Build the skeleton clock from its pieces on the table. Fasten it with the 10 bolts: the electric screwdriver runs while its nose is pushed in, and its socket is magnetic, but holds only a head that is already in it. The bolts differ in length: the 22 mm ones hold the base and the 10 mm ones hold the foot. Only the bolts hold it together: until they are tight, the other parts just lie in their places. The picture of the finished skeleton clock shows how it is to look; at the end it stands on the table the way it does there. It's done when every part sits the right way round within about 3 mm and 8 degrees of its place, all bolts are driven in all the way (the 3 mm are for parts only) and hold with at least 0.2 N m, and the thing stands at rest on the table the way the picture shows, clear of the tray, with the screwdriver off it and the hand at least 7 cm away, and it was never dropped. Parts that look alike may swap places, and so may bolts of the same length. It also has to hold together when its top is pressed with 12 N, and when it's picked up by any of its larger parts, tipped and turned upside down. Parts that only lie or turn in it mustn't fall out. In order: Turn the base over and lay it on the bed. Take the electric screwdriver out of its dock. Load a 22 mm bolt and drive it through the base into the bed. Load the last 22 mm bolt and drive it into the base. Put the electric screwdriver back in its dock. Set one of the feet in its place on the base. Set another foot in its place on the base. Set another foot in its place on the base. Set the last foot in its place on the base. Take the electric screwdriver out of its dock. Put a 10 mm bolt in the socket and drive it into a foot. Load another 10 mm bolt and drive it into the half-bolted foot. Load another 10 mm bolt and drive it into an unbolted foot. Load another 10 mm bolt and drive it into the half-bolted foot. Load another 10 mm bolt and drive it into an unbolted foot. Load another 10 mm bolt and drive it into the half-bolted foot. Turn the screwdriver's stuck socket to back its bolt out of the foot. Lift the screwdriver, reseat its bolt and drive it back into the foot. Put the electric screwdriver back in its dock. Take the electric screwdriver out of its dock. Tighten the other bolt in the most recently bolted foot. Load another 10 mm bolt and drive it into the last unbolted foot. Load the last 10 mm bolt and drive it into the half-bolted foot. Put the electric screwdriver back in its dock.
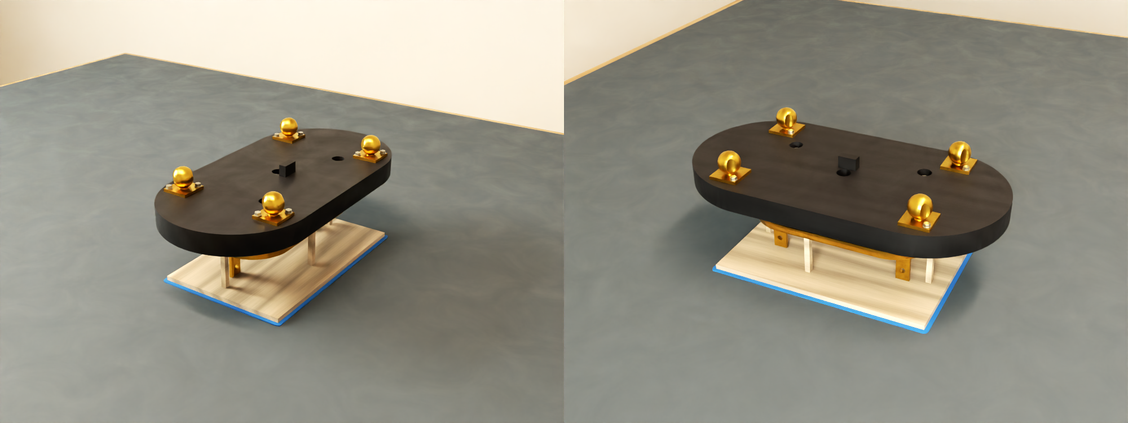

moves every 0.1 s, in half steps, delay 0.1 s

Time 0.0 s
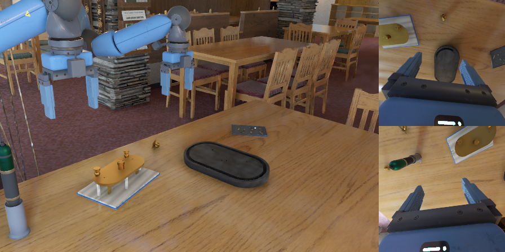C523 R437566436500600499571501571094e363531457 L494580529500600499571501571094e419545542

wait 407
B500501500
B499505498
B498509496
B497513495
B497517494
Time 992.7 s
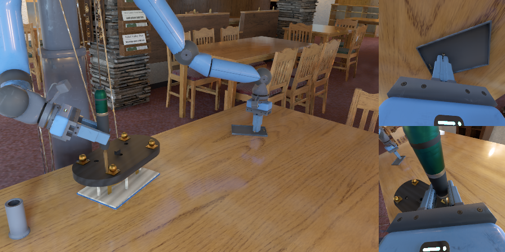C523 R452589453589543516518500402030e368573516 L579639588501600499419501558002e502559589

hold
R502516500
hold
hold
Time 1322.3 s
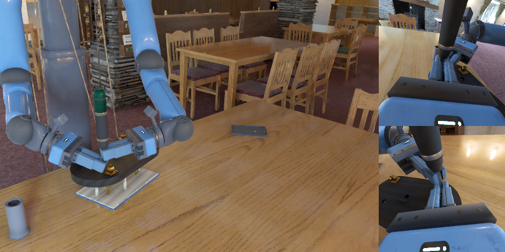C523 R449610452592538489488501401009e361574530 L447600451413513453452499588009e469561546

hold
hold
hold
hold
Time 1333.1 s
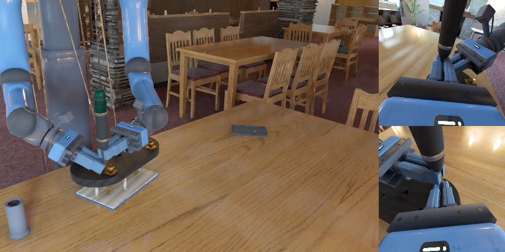C523 R448611452586550492491500400010e362574528 L448600451447512416415499553009e456573574

hold
hold
hold
hold
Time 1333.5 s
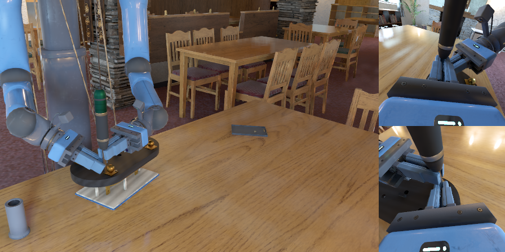C523 R448611452586550493491501400009e362574528 L448600451447512416415499553009e456573574

hold
hold
hold
hold
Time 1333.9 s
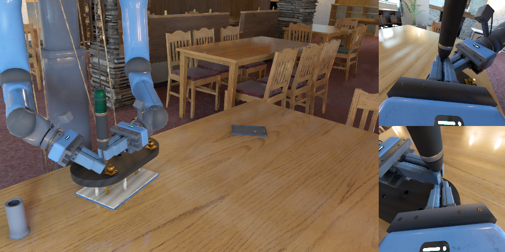C523 R448611452586550493491501400009e362574528 L448600451447512416415499553009e456573574

hold
hold
hold
hold
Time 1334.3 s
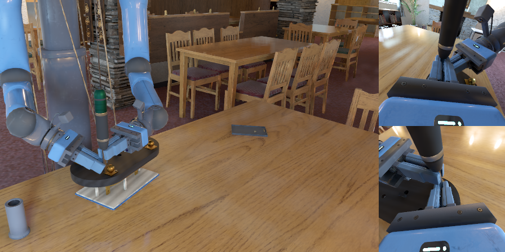C523 R448611452586550493491501400009e362574528 L448600451447512416415499553009e456573574

hold
hold
hold
hold
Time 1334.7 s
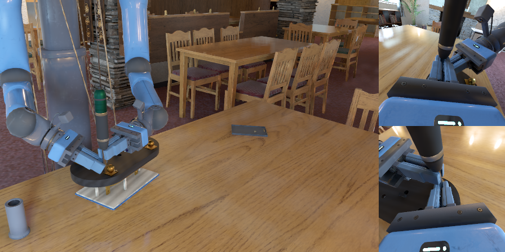C523 R448611452586550493491501400009e362574528 L448600451447512416415499553009e456573574

hold
hold
hold
hold
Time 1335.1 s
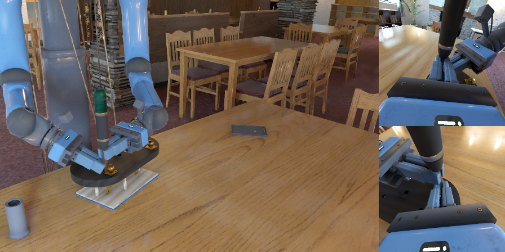C523 R448611452586550493491501400009e362574528 L448600451447512416415499553009e456573574

hold
hold
hold
hold
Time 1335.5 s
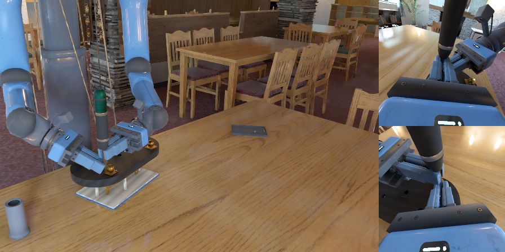C523 R448611452586550493491501400009e362574528 L448600451447512416415499553009e456573574

hold
hold
hold
hold
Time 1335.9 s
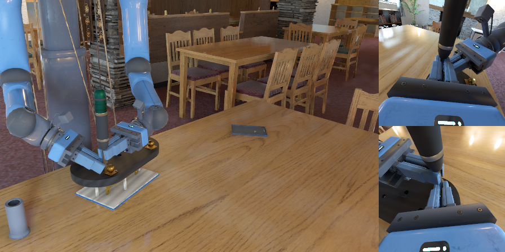C523 R448611452586550493491501400009e362574528 L448600451447512416415499553009e456573574

hold
hold
hold
hold
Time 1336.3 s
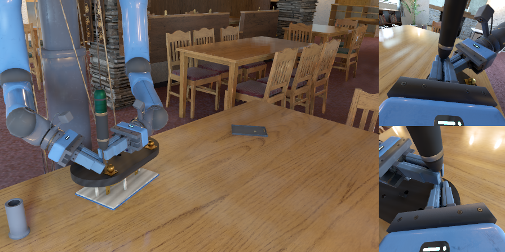C523 R448611452586550493491501400009e362574528 L448600451447512416415499553009e456573574

hold
hold
hold
hold
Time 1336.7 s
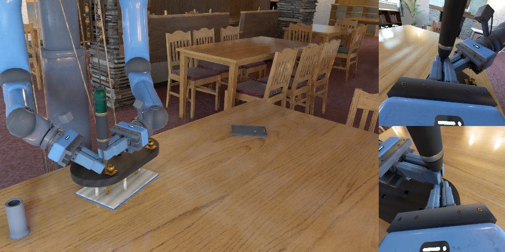C523 R448611452586550493491501400009e362574528 L448600451447512416415499553009e456573574

hold
hold
hold
hold
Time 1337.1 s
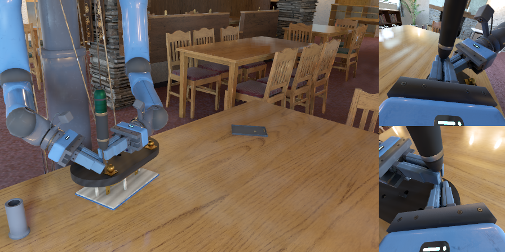C523 R448611452586550493491501400009e362574528 L448600451447512416415499553009e456573574

hold
hold
hold
L500498500500500498514
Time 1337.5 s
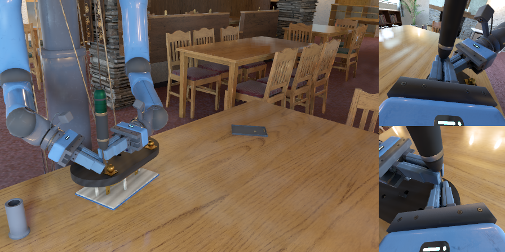C523 R448611452586550493491501400009e362574528 L448600451447512416415499553009e456573574

L500498500500500498507
hold
hold
hold
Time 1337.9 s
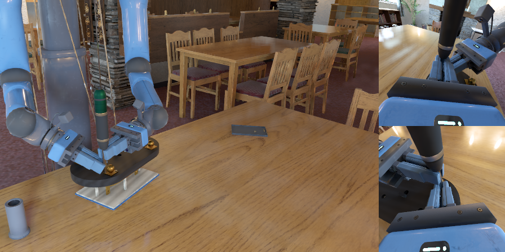C523 R448611452586550493491501400009e362574528 L448600451447513416415499553013e456573574

hold
hold
L500500502500502500500
L500500502502506500500
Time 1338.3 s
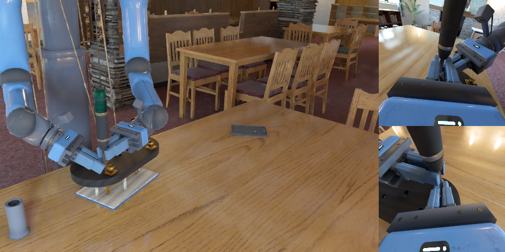C523 R448611452586550493491501400009e362574528 L448600451447513416415499553016e456573574

L500500502504510497500
L501502504504512497500
L501502504504516497500
L500500502506520497503
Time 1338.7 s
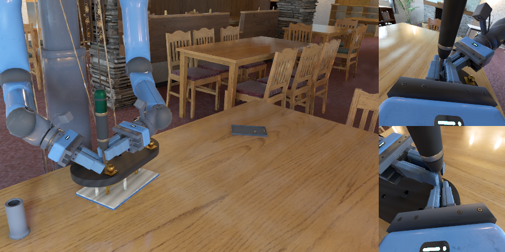C523 R448611452586550493491501400009e362574528 L448600451441515421420499559016e457572571

L500498502505522495500
L498500502505522493500
L501502504507524493496
L501502504507526493500
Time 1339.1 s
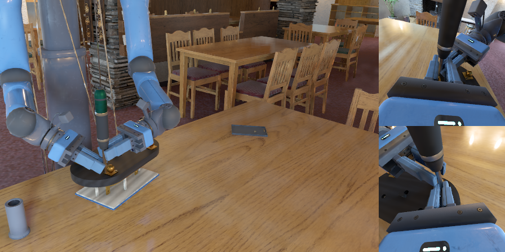C523 R448611452586550493491501400009e362574528 L448600451430521432430500572019e460570565

L502502502507528493500
L502502502507528491500
L500502502507528491500
L501504504507526491500
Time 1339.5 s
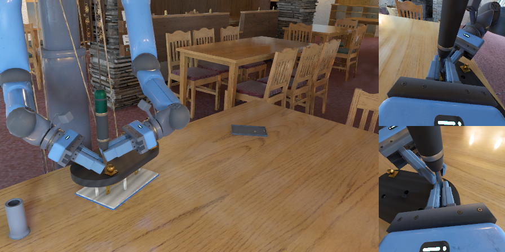C523 R448611452586550493491501400009e362574528 L448601452419528449447500585016e465566554

L503502504504526489500
L503502504504526489500
L502502502504524489500
L502502502504520487500
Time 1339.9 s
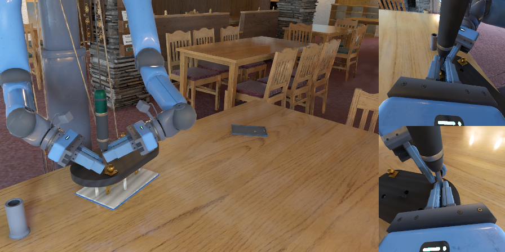C523 R448611452586550493491501400009e362574528 L448602452413536467464500593016e470560544

L502502502504518487500
L502502500502516488500
L502502500502514490500
L500502500502510490500
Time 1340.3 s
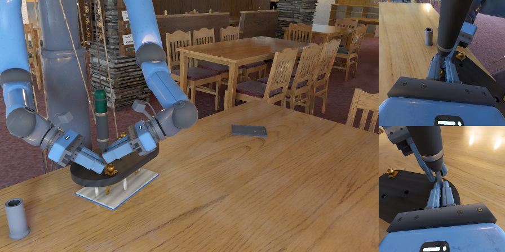C523 R448611452586550493491501400009e362574528 L449602452413545479477500597016e472554536

L500500502502504490500
L500502502502502490503
L500504502501502492500
L502502500501500492500
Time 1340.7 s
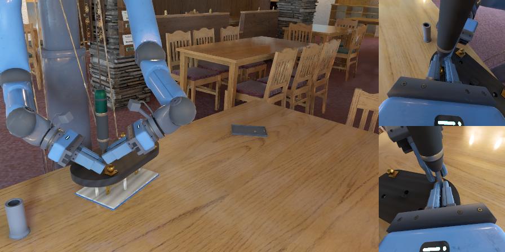C523 R448611452586550493491501400009e362574528 L449603452416551483481500598016e471553534

L502502502501500492500
L500502502501500494496
L500502500501500496500
L500502500501500496500
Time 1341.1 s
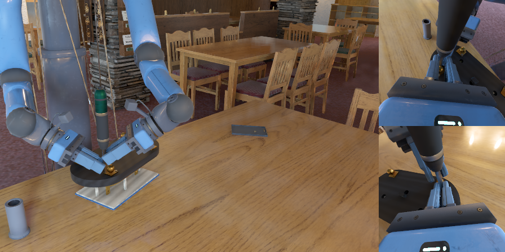C523 R448611452586550493491501400009e362574528 L449604453419556484481500598019e470554535

L500500500500500498506
L500500502500500498500
L500500502
hold
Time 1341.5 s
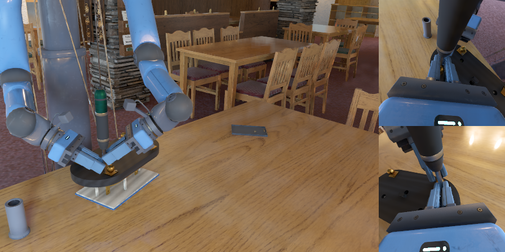C523 R448611452586550493491501400009e362574528 L449604452420558484481501598015e470554535

hold
hold
hold
hold
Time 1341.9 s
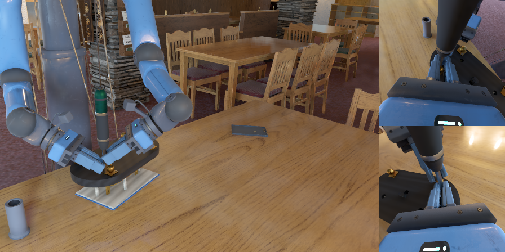C523 R448611452586550493491501400009e362574528 L449604453420558484481500598015e470554535

hold
hold
hold
hold
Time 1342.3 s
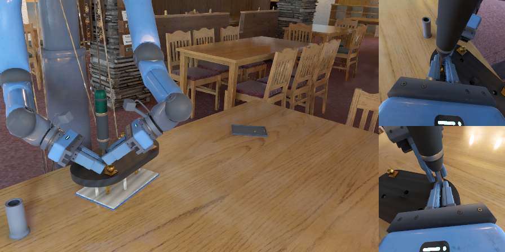C523 R448611452586550493491501400009e362574528 L449604453420558484481500598015e470554535

hold
hold
hold
hold
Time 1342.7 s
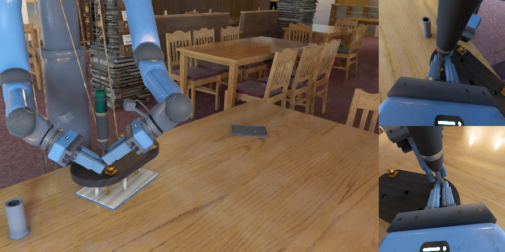C523 R448611452586550493491501400009e362574528 L449604453420558484481500598015e470554535

hold
hold
hold
hold
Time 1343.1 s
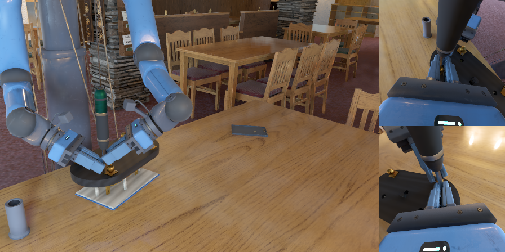C523 R448611452586550493491501400009e362574528 L449604453420558484481500598015e470554535

hold
hold
hold
hold
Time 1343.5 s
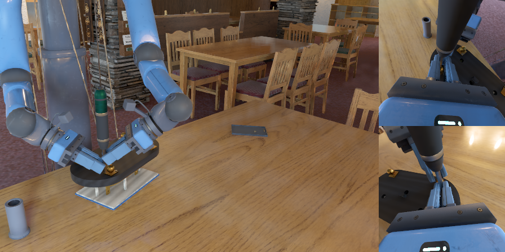C523 R448611452586550493491501400009e362574528 L449604453420558484481500598015e470554535

hold
hold
hold
hold
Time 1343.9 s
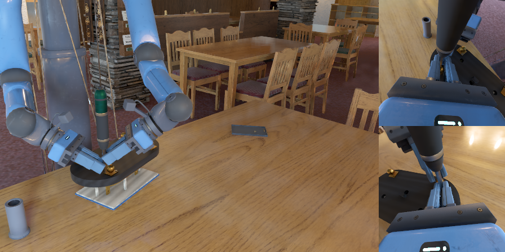C523 R448611452586550493491501400009e362574528 L449604453420558484481500598015e470554535

hold
hold
hold
hold
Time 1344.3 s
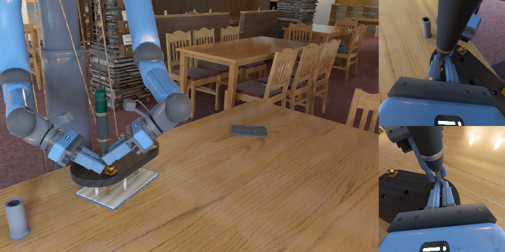C523 R448611452586550493491501400009e362574528 L449604453420558484481500598015e470554535

hold
hold
hold
hold
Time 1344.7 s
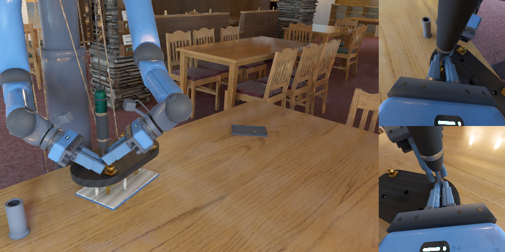C523 R448611452586550493491501400009e362574528 L449604453420558484481500598015e470554535

hold
hold
hold
hold
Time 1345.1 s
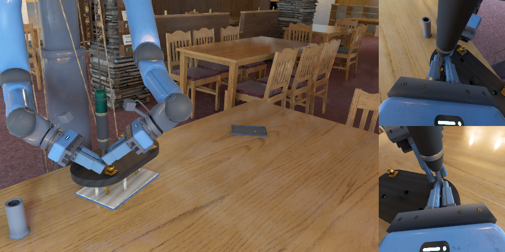C523 R448611452586550493491501400009e362574528 L449604453420558484481500598015e470554535

hold
hold
hold
hold
